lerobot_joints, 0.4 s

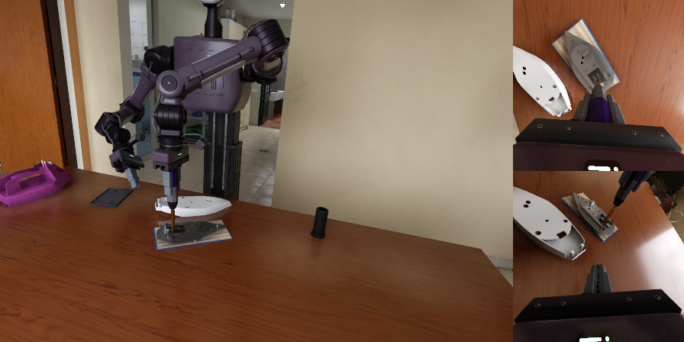R joints -15 38 -9 116 -50 -19 173, 412 -113 96, 42 63 -66, 89 -12 45, 2. L joints 105 16 -126 88 -59 16 70, 513 87 159, 0 0 -100, 100 -1 0, 29. Torso joints 771. Base. Camera 1191 495 493, -92 -22 -32, -26 96 8
{"right_j1.pos": -14.7, "right_j2.pos": 37.7, "right_j3.pos": -9.4, "right_j4.pos": 115.9, "right_j5.pos": -49.5, "right_j6.pos": -19.4, "right_j7.pos": 172.8, "right_grip.pos": 1, "left_j1.pos": 105.2, "left_j2.pos": 16.3, "left_j3.pos": -125.8, "left_j4.pos": 87.6, "left_j5.pos": -59.0, "left_j6.pos": 15.6, "left_j7.pos": 70.3, "left_grip.pos": 26, "t1.pos": 770.8, "forward.pos": 0.0, "left.pos": 0.0, "turn_left.pos": 0.0}

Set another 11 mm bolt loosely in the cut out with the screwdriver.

{"right_j1.pos": -20.4, "right_j2.pos": 6.5, "right_j3.pos": 2.1, "right_j4.pos": 103.7, "right_j5.pos": -54.9, "right_j6.pos": -6.7, "right_j7.pos": 172.3, "right_grip.pos": 0, "left_j1.pos": 104.8, "left_j2.pos": 16.3, "left_j3.pos": -126.0, "left_j4.pos": 87.4, "left_j5.pos": -58.6, "left_j6.pos": 15.3, "left_j7.pos": 70.2, "left_grip.pos": 0, "t1.pos": 770.8, "forward.pos": 0.0, "left.pos": 0.0, "turn_left.pos": 0.0}
